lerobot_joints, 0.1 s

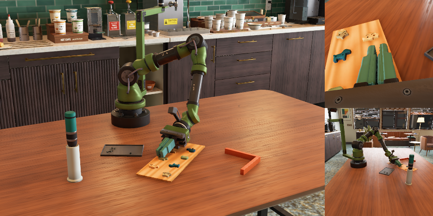R joints -13 62 -42 120 -85 43 -26, 252 -342 31, -25 -92 -31, -97 26 1, 6. Camera 664 -1599 605, -29 91 -30, 95 31 0
{"j1.pos": -13.3, "j2.pos": 61.7, "j3.pos": -42.2, "j4.pos": 120.2, "j5.pos": -85.3, "j6.pos": 43.2, "j7.pos": -26.3, "grip.pos": 7}

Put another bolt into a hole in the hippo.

{"j1.pos": -13.3, "j2.pos": 61.7, "j3.pos": -42.2, "j4.pos": 120.2, "j5.pos": -85.3, "j6.pos": 43.2, "j7.pos": -26.3, "grip.pos": 24}
